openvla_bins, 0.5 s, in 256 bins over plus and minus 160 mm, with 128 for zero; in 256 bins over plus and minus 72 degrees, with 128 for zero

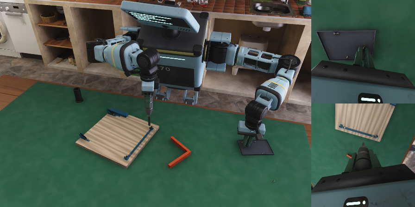R -33 -7 1061, -2 80 61, 2 -61 80, 35. L 437 194 1173, 2 80 60, -97 -13 19, 6. Base. Camera 889, -1 -80 -60

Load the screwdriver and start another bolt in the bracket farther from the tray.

128 128 128 128 128 128 58 129 130 130 128 128 128 19 128 128 128
